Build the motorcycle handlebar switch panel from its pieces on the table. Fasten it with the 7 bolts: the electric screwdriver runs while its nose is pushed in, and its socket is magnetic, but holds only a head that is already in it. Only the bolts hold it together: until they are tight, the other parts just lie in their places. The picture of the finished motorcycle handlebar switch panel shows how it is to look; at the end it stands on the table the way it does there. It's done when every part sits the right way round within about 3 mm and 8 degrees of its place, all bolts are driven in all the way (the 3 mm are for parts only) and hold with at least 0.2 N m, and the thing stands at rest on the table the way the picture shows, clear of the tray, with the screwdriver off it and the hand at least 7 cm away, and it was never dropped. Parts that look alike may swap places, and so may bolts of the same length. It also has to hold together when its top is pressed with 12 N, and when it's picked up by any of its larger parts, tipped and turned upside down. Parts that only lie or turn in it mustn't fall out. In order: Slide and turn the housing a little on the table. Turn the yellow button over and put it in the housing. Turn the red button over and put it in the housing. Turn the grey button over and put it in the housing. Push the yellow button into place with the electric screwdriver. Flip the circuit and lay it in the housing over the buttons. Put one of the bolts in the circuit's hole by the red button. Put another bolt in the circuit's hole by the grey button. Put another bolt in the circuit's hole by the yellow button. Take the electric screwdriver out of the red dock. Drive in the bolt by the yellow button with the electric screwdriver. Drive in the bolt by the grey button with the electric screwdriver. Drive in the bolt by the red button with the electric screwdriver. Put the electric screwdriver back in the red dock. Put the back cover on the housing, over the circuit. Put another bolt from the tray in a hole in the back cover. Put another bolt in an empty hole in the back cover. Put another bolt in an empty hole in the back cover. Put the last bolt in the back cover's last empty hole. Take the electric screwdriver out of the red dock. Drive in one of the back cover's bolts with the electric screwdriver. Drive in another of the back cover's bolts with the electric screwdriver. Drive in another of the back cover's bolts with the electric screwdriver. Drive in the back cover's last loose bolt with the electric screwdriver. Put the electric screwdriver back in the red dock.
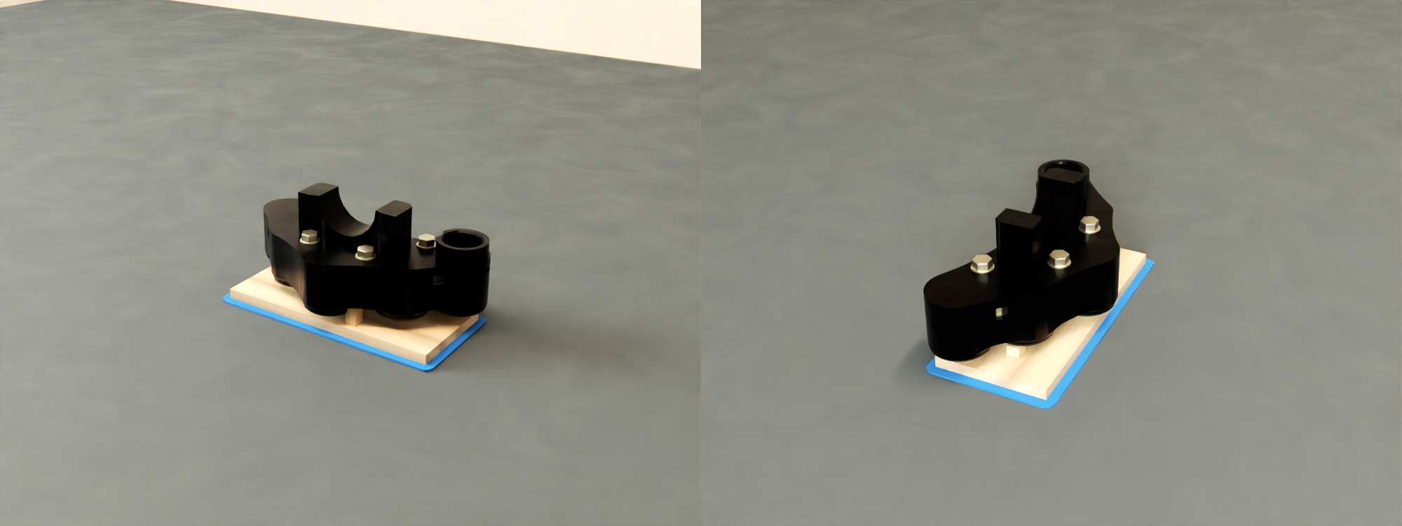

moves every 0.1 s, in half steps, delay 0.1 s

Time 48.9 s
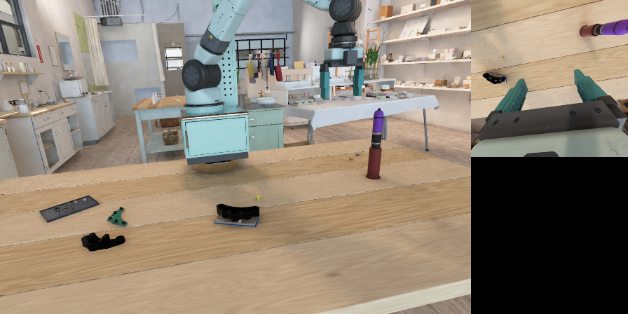C518 R575526459500600500598500520094e513434501

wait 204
R497500497500498500472
R489498494500496500500
R472502485500490500500
R449518476500480500500
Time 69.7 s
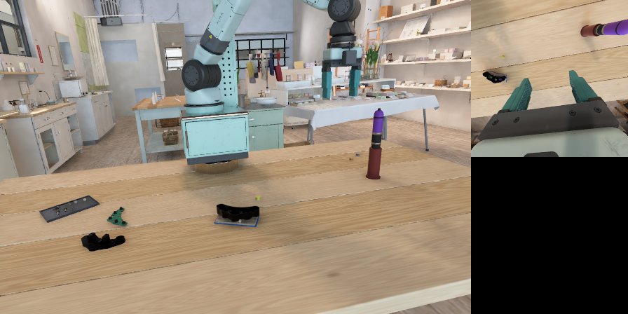C518 R572526458500600500597500523066e511433501

R427536465500470500500
R418546458500466500500
R411550452500466500500
R411552452500466500500
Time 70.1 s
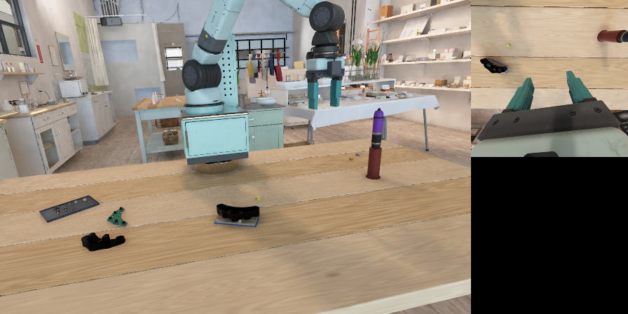C518 R556534450500600500590500544066e504431495

R410556451500466500500
R414556455500466500500
R415556457500466500500
R417556456500468500500
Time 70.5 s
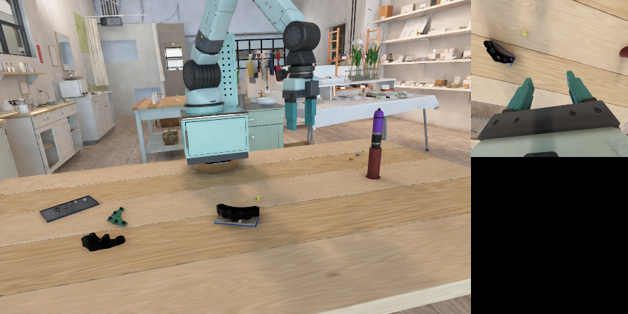C518 R538546440500600500576500565066e497433487

R414560455498468501500
R419560460498468501500
R419562460500468500500
R420566459500468500500
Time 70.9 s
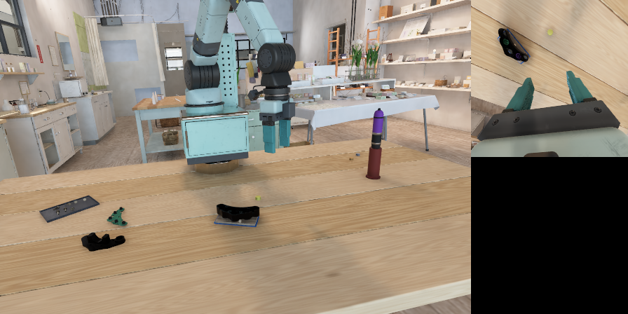C518 R520559432500600500559500581066e490438476

R421568457500468500500
R424568458500470500500
R425566460498472501500
R432562466498474501500
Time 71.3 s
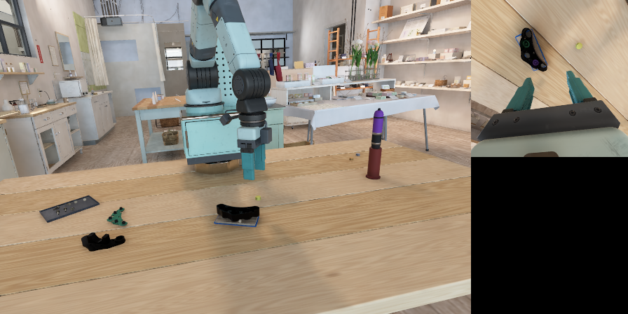C518 R502575423500600500537500593066e481447464

R440556471500478500500
R452552479500482500500
R469540487498488501500
R484530492498494501500
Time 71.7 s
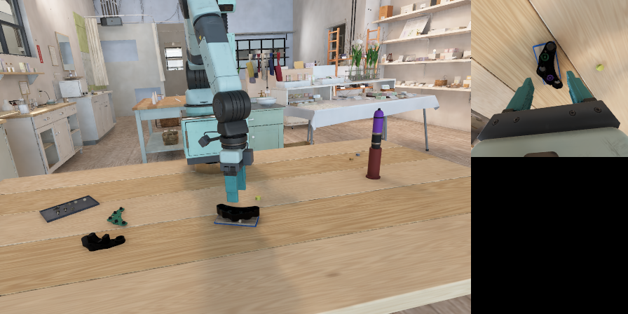C518 R494584419500600500527500596066e474455457

R494518496
hold
hold
hold
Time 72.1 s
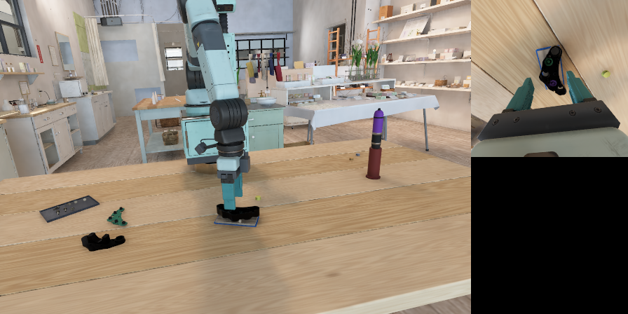C518 R493586418500600499526501597066e474457456

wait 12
R500502500
R502510499
R504518498500498500500
R503524497
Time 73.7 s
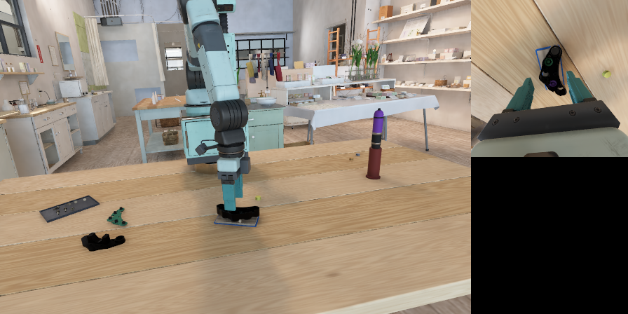C518 R493588418500600500526501597066e475458455

R503528497
R501528497
R502526499
R502520499
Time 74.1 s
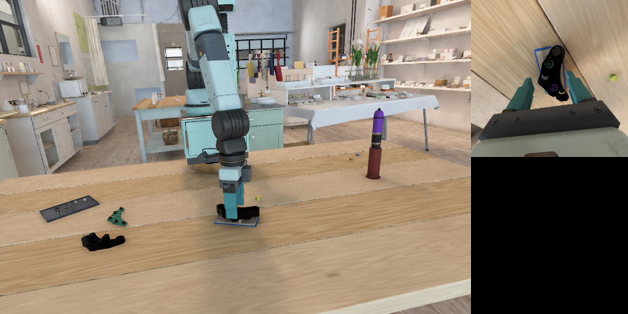C518 R493594418500600500525500597066e476463453

R502516499
R499510498
R499506498
hold
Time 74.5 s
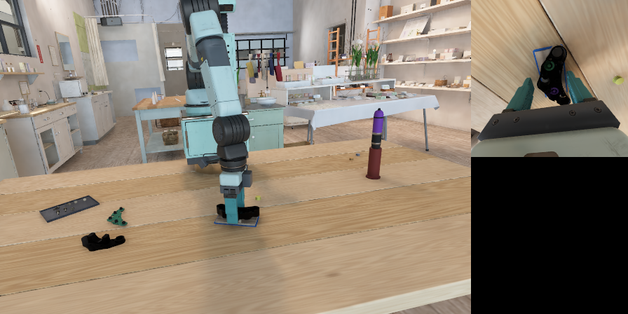C518 R494596417500600499525501597066e477465452

hold
R500500500500500500494
hold
hold
R500500500500500500494
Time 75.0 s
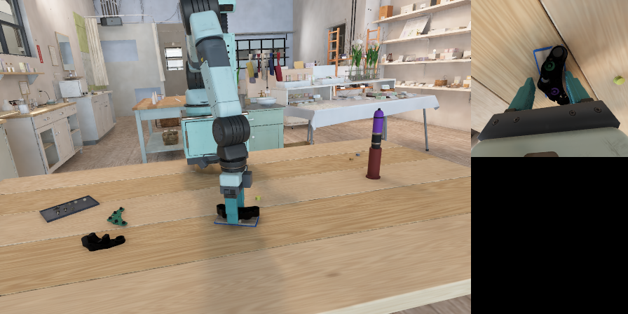C518 R494596417500600499525501597055e477465452

hold
R500500500500500500494
hold
R500500500500500500494
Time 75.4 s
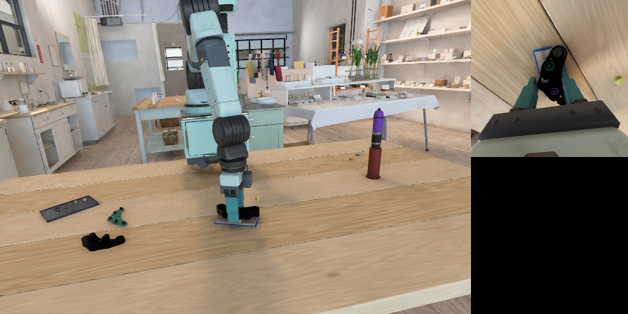C518 R494596417500600499525501597049e477465452

hold
R499500498500500500494
hold
R499500498500500500494
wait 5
R497490499500504500500
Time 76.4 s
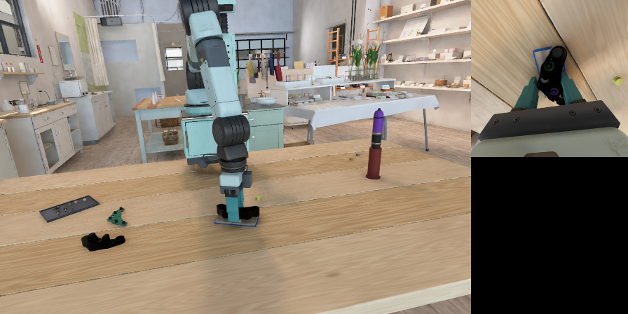C518 R494596418500600500524500597046e476465452

R498480501498506501500
R494480511498522501500
R493488520500536500500
R490494528502548499500
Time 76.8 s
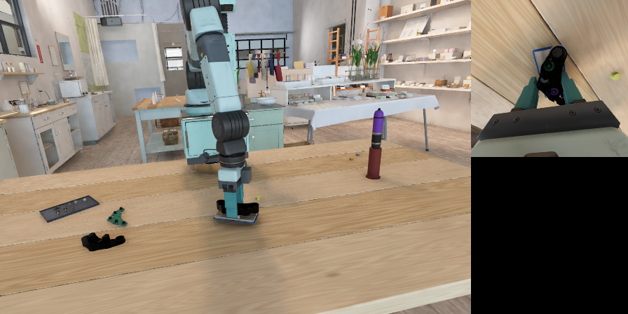C518 R493593420500600499538501593046e477461454

R490496528500550500500
R490498528500552500500
R492498527500550500500
R492502523503542501500
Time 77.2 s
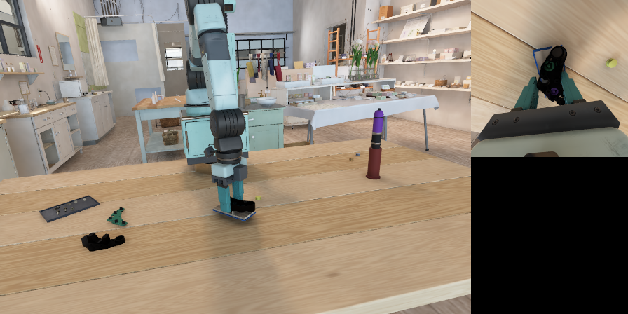C518 R491593425500600499569501573046e480459456

R494506518501532502500
R498514512500518500500
R500516504500508500500
R498512501
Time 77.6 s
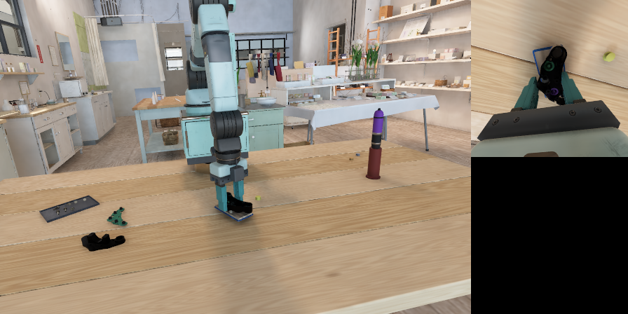C518 R490595428499600500579501561046e482460456

hold
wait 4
R500500500
R500504500499500498500
hold
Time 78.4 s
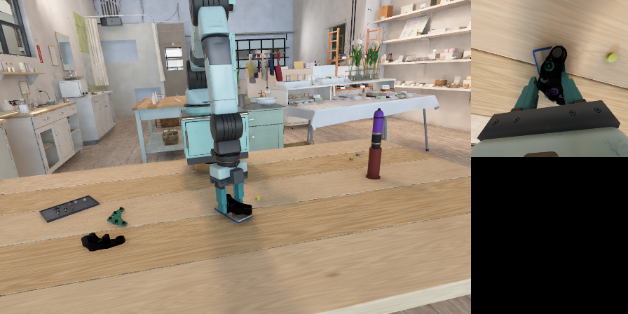C518 R490596428499600500579501561046e482460455

R498504501
hold
R500500500
hold
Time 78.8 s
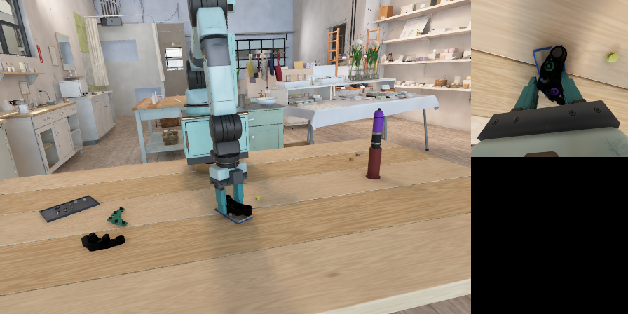C518 R490596428500600500579500561046e481461455

hold
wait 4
R500500500500500500515
R500500500500500500514
hold
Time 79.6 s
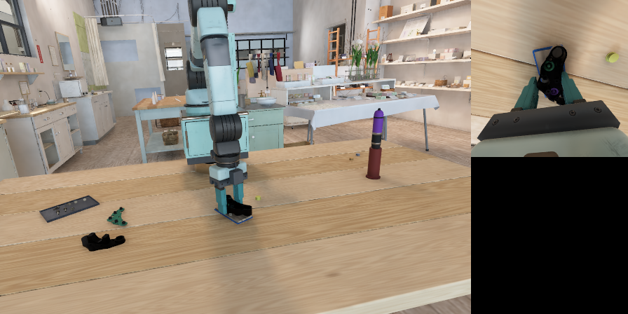C518 R490596428500600500579500561050e482461455

hold
R500498500
R500488500
R500476500
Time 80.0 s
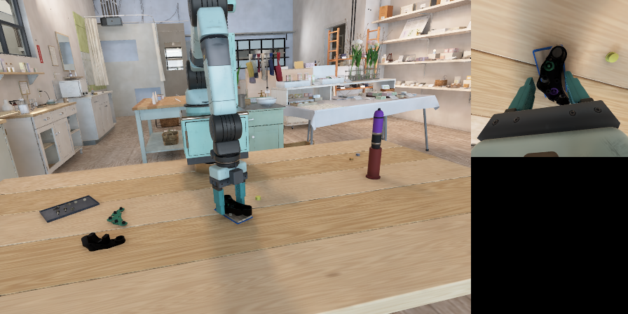C518 R490595428500600500579500561060e482460456

R500466500
R500460500
R500468500
R500478500
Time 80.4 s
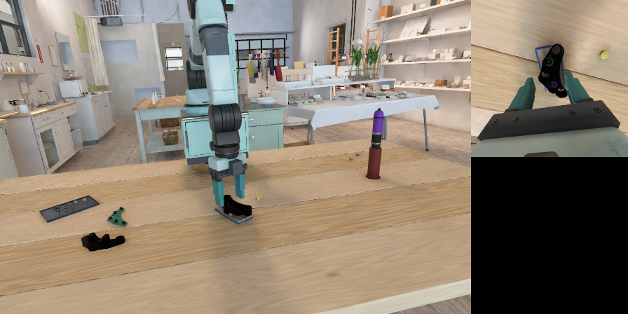C518 R490588428500600500579500561060e480454459

R501490502
hold
hold
R500500500
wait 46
R501496502500498500472
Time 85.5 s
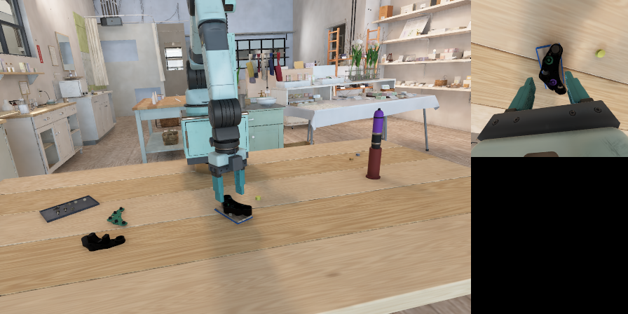C518 R490587428500600500579500561060e480453460

R503490503500490500500
R507488506500478500500
R512492512497458499500
R518496518497442499500
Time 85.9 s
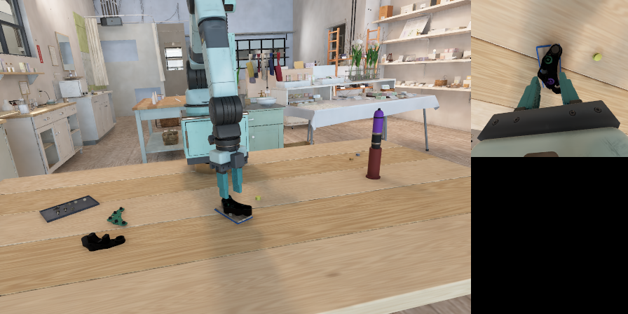C518 R491585429500600499569500573032e480451461

R523498519497434497500
R523502519498434496500
R521504519498434496500
R523506523500434496500
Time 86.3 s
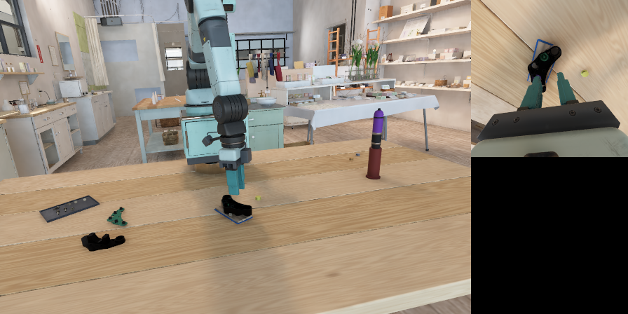C518 R496585433503600498527501596032e478451461

R523506523500434496500
R523504523500434496500
R523504525500434496500
R523506523501434497500
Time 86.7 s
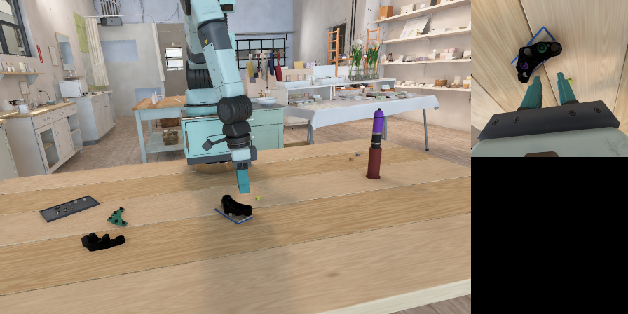C518 R501586438506600501480500598032e475452460

R523508523501432497500
R522508521503434497500
R520510522503434497500
R522510521503434497500
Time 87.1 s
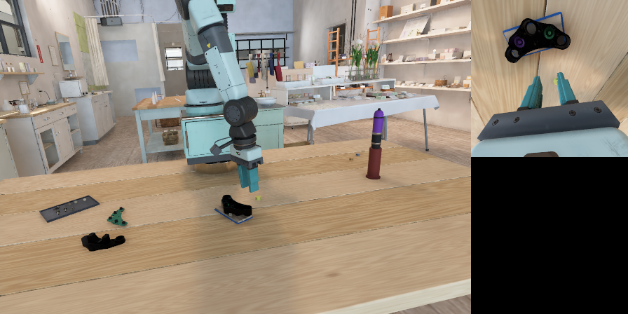C518 R506588443507600506436500577032e473455457

R520512522503436497500
R518512516503444497500
R514516514502454499500
R511518511502468499500
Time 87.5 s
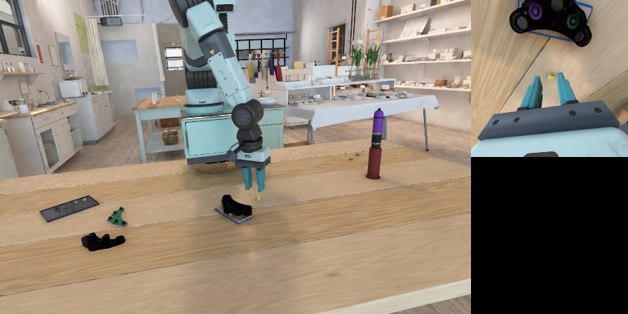C518 R509591447505599510410500545032e471459454

R508518508502482499500
R502514504
R501508502500498500500
hold
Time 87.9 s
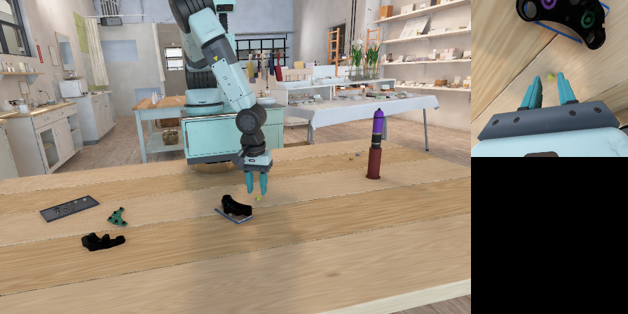C518 R510594448505599511407500537032e472462453

hold
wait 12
R500504500
R500510500
R498516501
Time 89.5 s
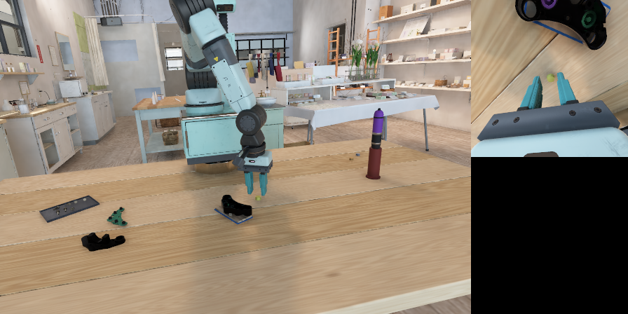C518 R510595448505599511407500537032e473463453

R497520499
R500520500
R500516500
R500512500
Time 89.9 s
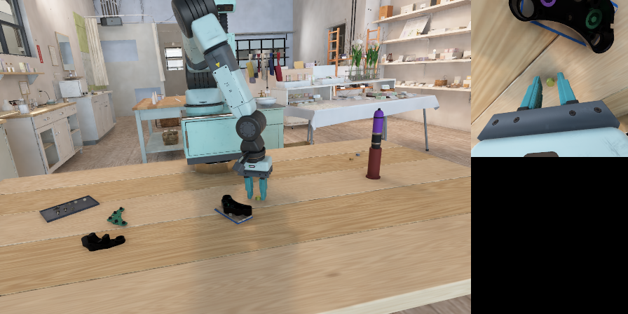C518 R510598448505599511407500537032e474466451

R500508500
R500504500
hold
hold
hold
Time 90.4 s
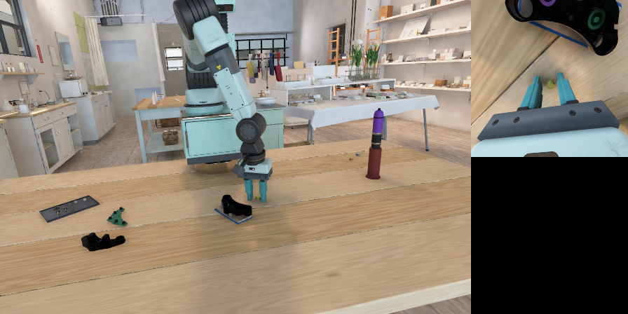C518 R510599448505599511407500537032e475467451

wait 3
R500500500500500500497
hold
hold
R500500500500500500497
hold
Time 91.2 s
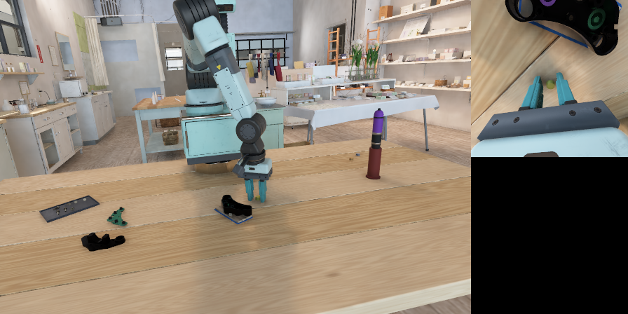C518 R510599448505599511407500537026e475467451

R500500500500500500497
hold
R500500500500500500497
hold
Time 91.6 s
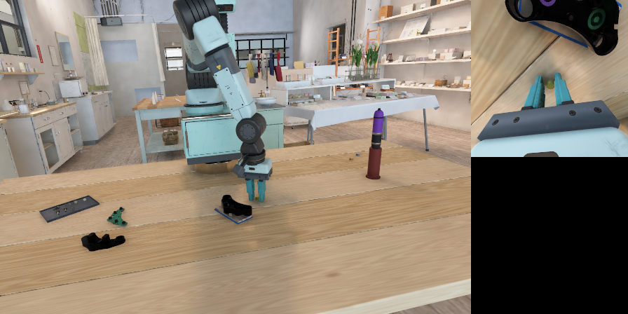C518 R510599448505599511407500537020e475467451

R500500500500500500497
hold
R500500500500500500497
hold
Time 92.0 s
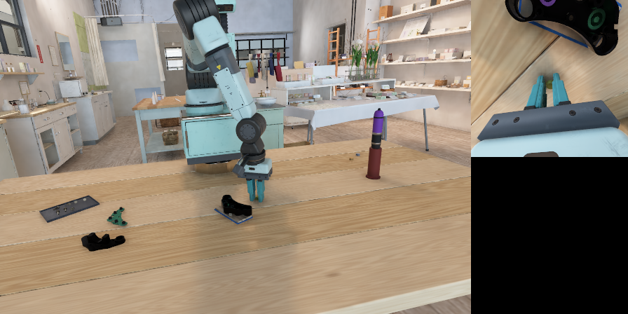C518 R510599448505599511407500537016e475467451

R500502500500500500497
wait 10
R500498500
R502484499498502501500
R502472495494506502500
R508468484484522509500
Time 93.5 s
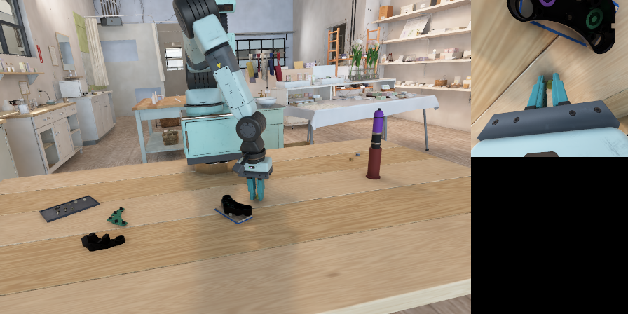C518 R510596448504599510408500539016e475464453

R513474475474536515500
R516482472465540521500e655460576
R514490470461536525500e667484589
R508494473457528531500e670510601
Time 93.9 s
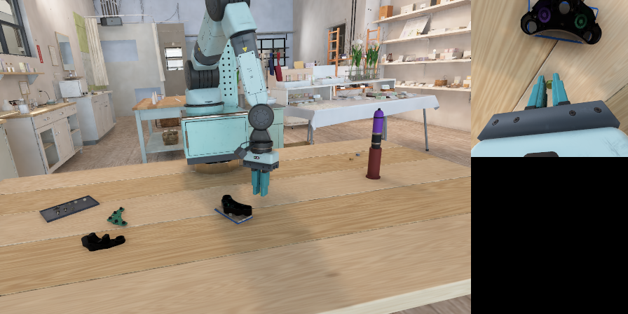C518 R513593442490599488421499561016e503456466

R505494474453522537500
R503494475452516541500
R501492476451512544500
R499490477451510549500
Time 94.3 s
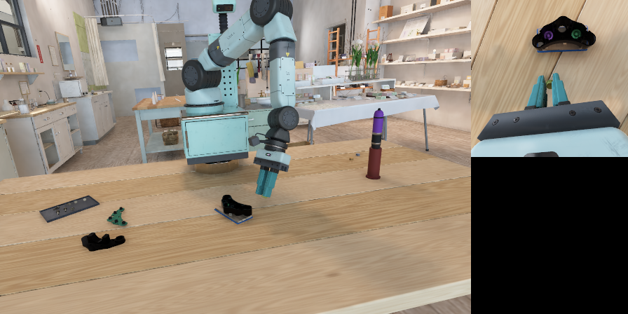C518 R514591437462584461429501571016e533465486

R500490478452508550500
R499494483453508550500
R499498487458506545500
R502504490464504539500
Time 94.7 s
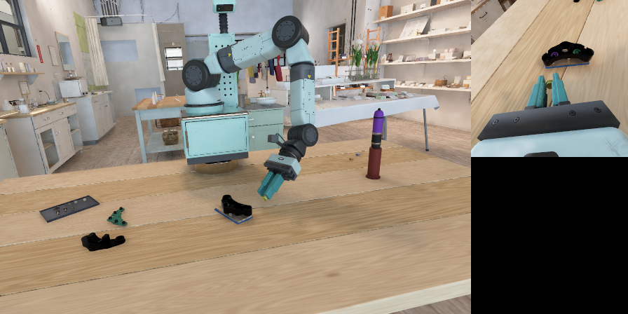C518 R514590433436550442433501574016e547484497

R503510492473504529500
R500516496485502517500
R497518499
R498512501499500503500
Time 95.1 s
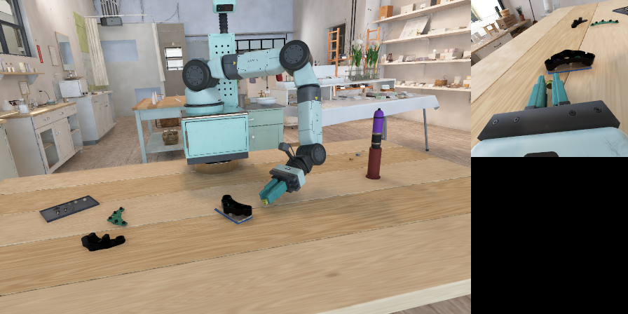C518 R514592432429533438434501576016e550498500

hold
hold
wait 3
R500504500
R501510497
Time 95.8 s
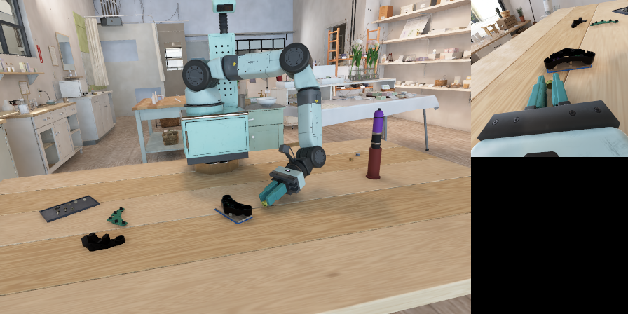C518 R514593432429532438434501576016e550499500

R499512498
R500508500
R501504502
hold
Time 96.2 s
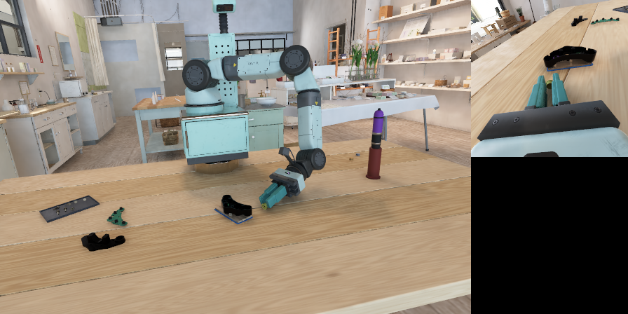C518 R514595432429532438435501576016e550501499

hold
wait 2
R500500500500500500518
hold
hold
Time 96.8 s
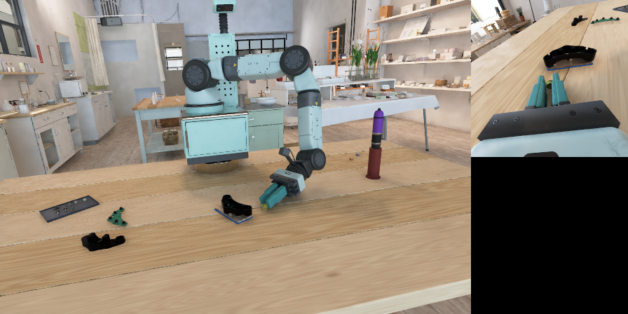C518 R514595432429532438434501576027e550501499

hold
hold
R500494500501500497500
R498482501503500497500
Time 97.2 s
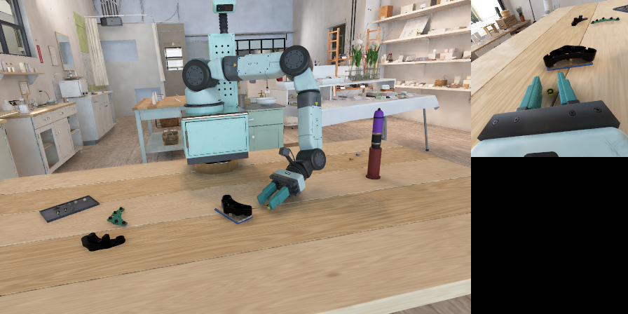C518 R514595432429532438434501576034e550500499

R500478500512500486500
R503482501525500470500
R503488503535500459500
R504496505540500455500
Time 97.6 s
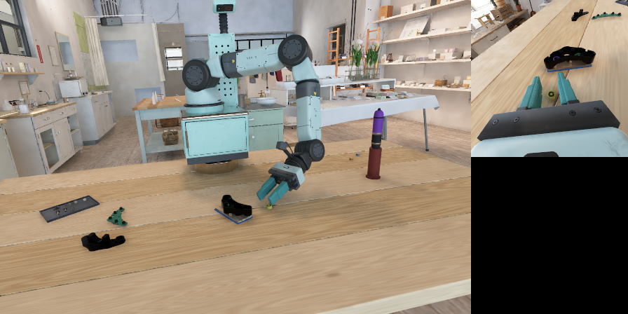C518 R514591432435549443435501576034e545483495

R507504506540500455500
R509506505541502453500
R509506507543502452500
R510504509544500454500
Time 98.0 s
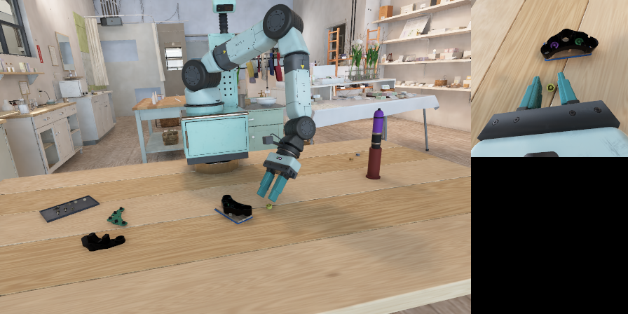C518 R516592434460584465435501576034e529466481

R510502509540500455500
R510500509537500459500
R507498506532500463500
R506496504528500469500
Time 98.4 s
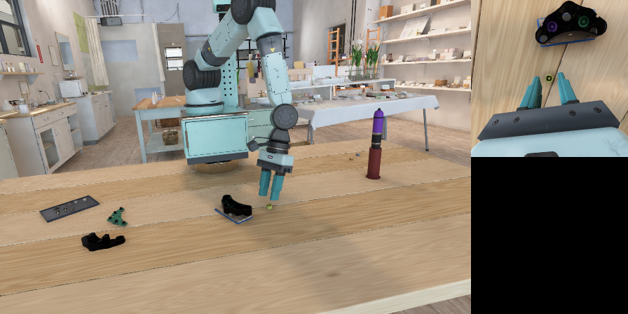C518 R518592436484598486435500576034e502459464

R506498504521500476500
R503500503514500486500
R501502502508500492500
hold
